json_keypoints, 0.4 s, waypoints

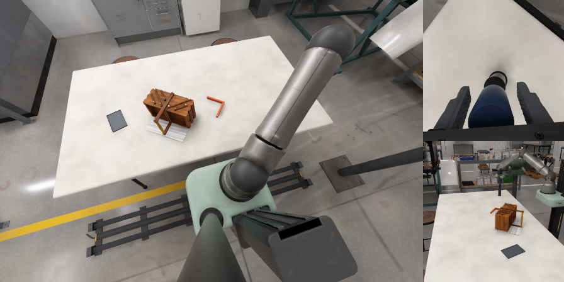R 407 -548 176, -16 -25 -96, -70 71 -7, 58. Base. Camera -11 134 803, 39 -11 -91, -28 -96 0
{"arm": {"points": [426.2, -517.7, 290.7, 434.6, -575.3, 178.8, 380.0, -520.0, 173.3]}, "base": [0.0, 0.0, 0.000]}

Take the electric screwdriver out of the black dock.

{"arm": {"points": [426.3, -519.4, 291.3, 420.3, -561.1, 177.4, 393.8, -534.2, 175.2]}, "base": [0.0, 0.4, 0.000]}
